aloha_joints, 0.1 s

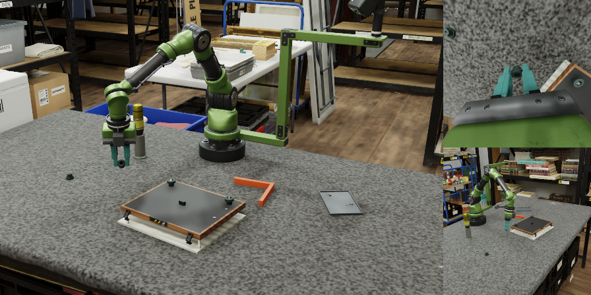R joints -5 35 -25 89 -16 77 -75, 424 -130 106, -15 -11 -98, -54 84 -1, 24. Camera 1615 794 731, -84 -41 -36, -44 90 1
[-0.079, 0.617, -0.436, 1.549, -0.272, 1.351, -1.305, 0.26]

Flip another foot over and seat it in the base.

[-0.079, 0.601, -0.399, 1.550, -0.189, 1.291, -1.272, 0.00]
